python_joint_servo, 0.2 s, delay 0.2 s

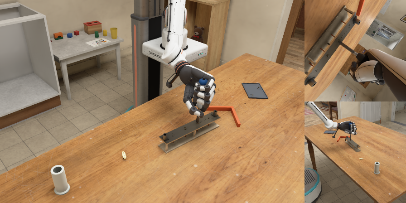R joints 48 33 107 -32 -49 -52, 651 -520 166, 54 -82 -19, 80 57 -19, 0, tips 49 92 145, 29 59 90, 8 55 92, -14 50 86, -30 48 82. Torso joints 448. Base. Camera 1114 -1167 717, -61 57 -55, 68 73 1
arm.servo_j([0.835, 0.577, 1.863, -0.553, -0.855, -0.900])
arm.gripper.move(0.000)
arm.move_thumb(0.049, 0.092, 0.145)
arm.move_index(0.029, 0.059, 0.090)
arm.move_middle(0.008, 0.055, 0.092)
arm.move_ring(-0.014, 0.050, 0.086)
arm.move_little(-0.030, 0.048, 0.082)
torso.move(0.448)
base.move(0.000, 0.000, 0.000)

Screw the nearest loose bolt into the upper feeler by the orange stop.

arm.servo_j([0.836, 0.581, 1.859, -0.559, -0.852, -0.897])
arm.move_thumb(0.049, 0.092, 0.146)
arm.move_index(0.029, 0.066, 0.083)
arm.move_middle(0.007, 0.064, 0.085)
arm.move_ring(-0.015, 0.059, 0.078)
arm.move_little(-0.031, 0.055, 0.072)
